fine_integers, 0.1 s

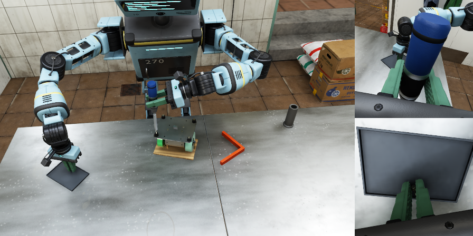R 623 -415 15, 0 -1 -100, -28 -96 0, 8. L 569 -68 296, 3 -97 -25, -100 -3 0, 31. Base. Camera 1383 -7 948, -74 3 -67, 7 100 -3
62345,-41490,1515,31042,-4498,25,826,56912,-6758,29601,14170,-13783,10992,3099,0,0,0

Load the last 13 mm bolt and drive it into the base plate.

62723,-41902,1730,31045,-4500,40,0,56866,-6777,29325,14199,-13778,10980,40,0,-1,0
